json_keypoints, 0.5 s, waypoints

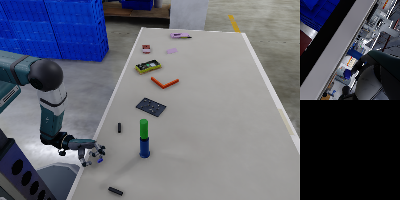R -31 -444 796, -69 -68 -25, 69 -72 6, 21, tips 17 22 106, 17 72 108, 6 44 74. Base. Camera -463 -729 1551, 74 10 -66, 13 -99 0
{"arm": {"points": [51.5, -362.5, 825.0, -45.5, -429.5, 794.3, -16.9, -459.2, 796.7], "thumb": [16.7, 21.7, 106.2], "index": [16.6, 72.2, 107.7], "middle": [6.3, 43.8, 74.1]}, "base": [0.0, 0.0, 0.000]}

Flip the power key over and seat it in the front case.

{"arm": {"points": [44.3, -379.1, 867.6, -41.1, -429.3, 796.6, -17.0, -462.9, 803.9], "thumb": [16.7, 21.6, 106.2], "index": [16.5, 72.1, 107.8], "middle": [6.3, 43.6, 73.6]}, "base": [0.1, 0.0, 0.000]}
